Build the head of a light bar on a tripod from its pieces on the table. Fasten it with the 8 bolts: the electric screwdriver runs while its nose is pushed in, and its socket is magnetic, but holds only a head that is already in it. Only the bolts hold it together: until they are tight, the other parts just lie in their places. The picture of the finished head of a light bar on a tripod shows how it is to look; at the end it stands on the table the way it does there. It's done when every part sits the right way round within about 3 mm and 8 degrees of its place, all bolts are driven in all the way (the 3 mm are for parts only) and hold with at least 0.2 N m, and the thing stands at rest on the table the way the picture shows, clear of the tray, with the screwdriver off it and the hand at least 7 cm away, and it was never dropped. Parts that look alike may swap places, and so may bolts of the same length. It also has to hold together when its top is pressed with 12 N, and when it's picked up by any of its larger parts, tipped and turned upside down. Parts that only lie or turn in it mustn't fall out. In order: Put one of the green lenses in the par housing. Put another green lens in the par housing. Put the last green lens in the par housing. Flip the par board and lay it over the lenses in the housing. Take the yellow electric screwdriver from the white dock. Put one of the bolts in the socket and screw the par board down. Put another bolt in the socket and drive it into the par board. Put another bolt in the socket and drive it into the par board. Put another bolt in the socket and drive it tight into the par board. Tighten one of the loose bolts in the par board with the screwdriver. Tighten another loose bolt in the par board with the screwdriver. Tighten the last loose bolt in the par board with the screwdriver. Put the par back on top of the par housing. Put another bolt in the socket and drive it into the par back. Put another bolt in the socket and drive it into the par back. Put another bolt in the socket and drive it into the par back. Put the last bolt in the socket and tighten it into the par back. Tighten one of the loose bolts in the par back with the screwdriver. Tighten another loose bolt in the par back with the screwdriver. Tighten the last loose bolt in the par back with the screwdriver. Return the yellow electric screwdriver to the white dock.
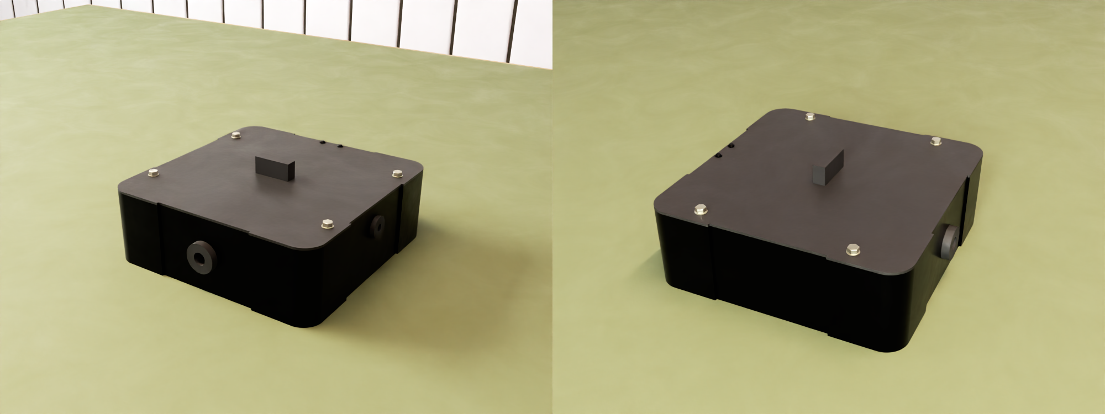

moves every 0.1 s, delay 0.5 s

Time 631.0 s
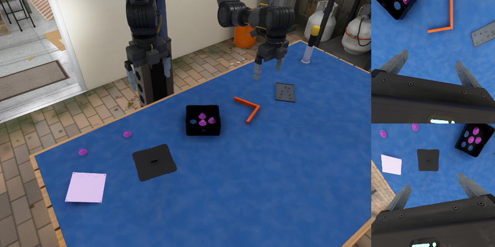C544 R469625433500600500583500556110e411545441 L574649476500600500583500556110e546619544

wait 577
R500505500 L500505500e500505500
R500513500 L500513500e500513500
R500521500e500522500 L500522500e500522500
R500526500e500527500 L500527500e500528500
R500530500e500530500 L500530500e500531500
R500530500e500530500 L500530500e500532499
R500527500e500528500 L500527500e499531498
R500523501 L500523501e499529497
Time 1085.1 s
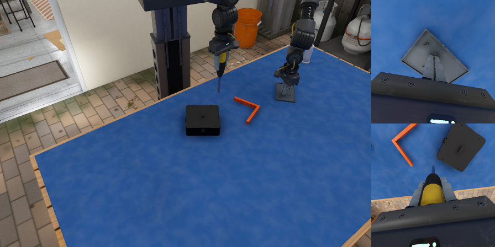C544 R532658503500600500423500437036e480564485 L617713529499600497472502596002e633597568

L447489482480486515500
L444492482480486517500
L443494482480486518500e494529514
Re501496501 L443496482480487519500
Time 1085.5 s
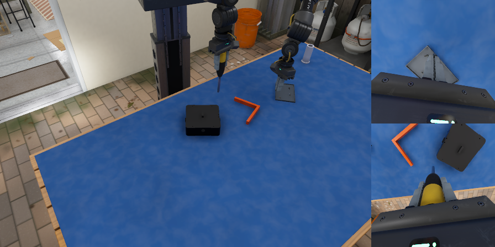C544 R532658503500600500423500437036e480564485 L604705524490597479458515590002e637596577

L443497482481488520500
L443496482481489521500
L445496483481490522500
L445496483482491523500
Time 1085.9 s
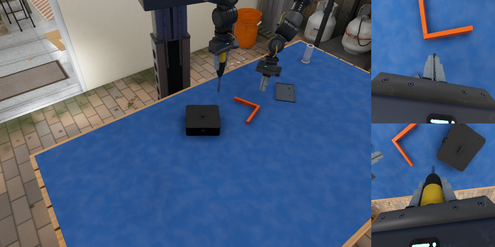C544 R532658503500600500423500437036e480564485 L581702516476584451437525573002e636604584

L447494483483492522500
L452494485485493520500e462545498
L460495489487495517500
L471496492491497513500
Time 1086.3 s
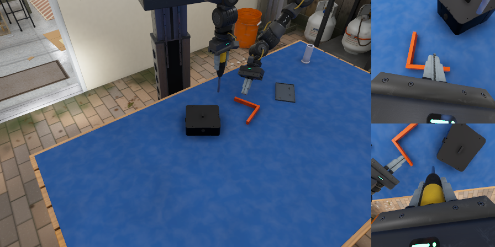C544 R532658503500600500423500437036e480563485 L555700508463555425418518554002e627622586

L481497495494498509500
L490498497496499505500
L496499500
hold
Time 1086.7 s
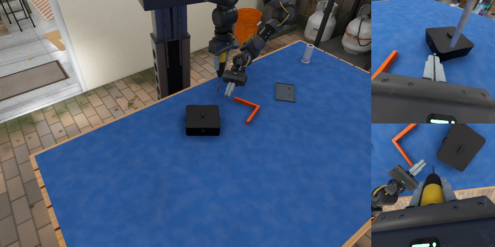C544 R532658503500600500423500437036e480563485 L539698503459531414411505545002e613640586

hold
hold
hold
hold
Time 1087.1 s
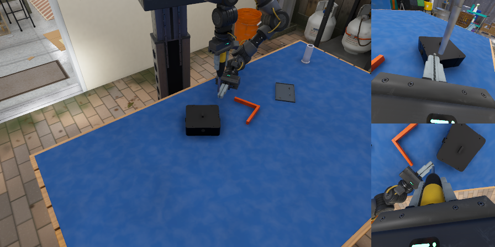C544 R532658503500600500423500437036e480563485 L534697502458522412410500543002e607645586

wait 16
R500499498
R501500496501500499500
R502502494502500498500
R502503493503500498500
R501503495
R500503498 L500499500
R500504500
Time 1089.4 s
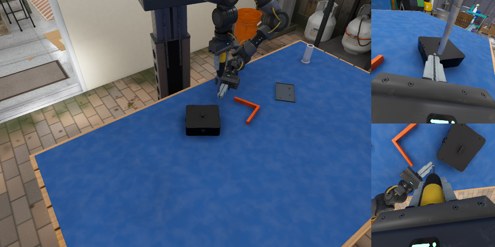C544 R532658503500600500423500437036e480563485 L534697502458522412410500543002e607645586

R500504500
R500504500
R500504499
R499505497502500499500
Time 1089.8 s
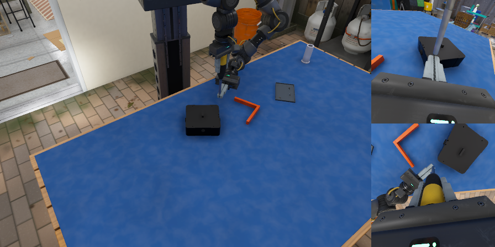C544 R533660500502600503423504437036e478565483 L534697502458522412410500543002e607645586

R497505493505500497500
R496504491507501496500
R495504491508500495500
R495504491507500495500
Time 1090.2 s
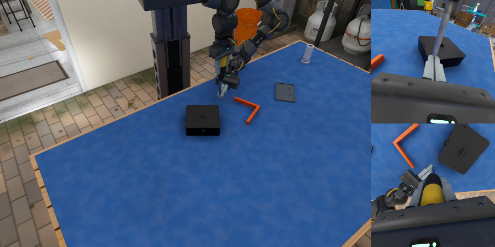C544 R533661500502600503423504437036e479566484 L534697502458523412410500543002e608645586

R496503492507500496500
R498503495505500497500
hold
R500500500
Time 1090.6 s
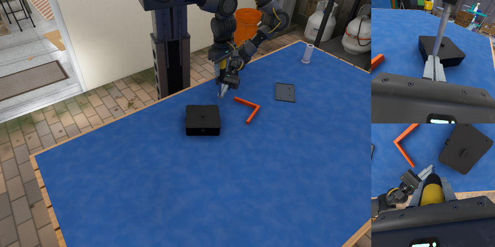C544 R532662498505599512423512438036e472569479 L534697502458523412410500543002e608645586

R500497500
R500497500
hold
hold
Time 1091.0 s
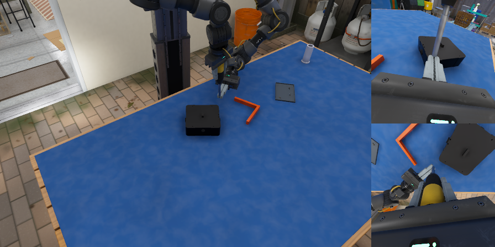C544 R531663495510597521424521439036e467571477 L534697502458523412410500543002e608645586

hold
hold
hold
hold
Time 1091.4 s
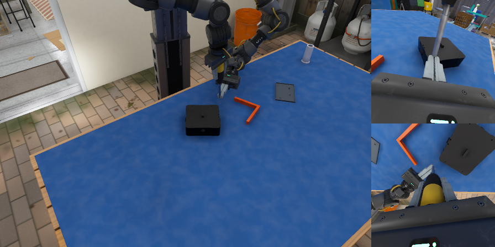C544 R531662494510597521424521439036e467570477 L534697501458523412410500543001e608645586

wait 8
L499500500500500500514
L499500500500500500509
hold
hold
hold
R500497500 L501499502
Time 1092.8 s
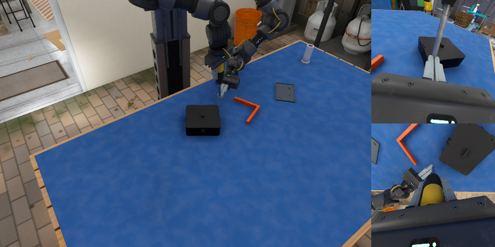C544 R531662495510597521424521439036e467570477 L534697502458523412410500543001e607645586

R500496500 L502499504
R499493499 L504498508
R499491498 L506496512
R496492498497500502500 L509496516503499503500
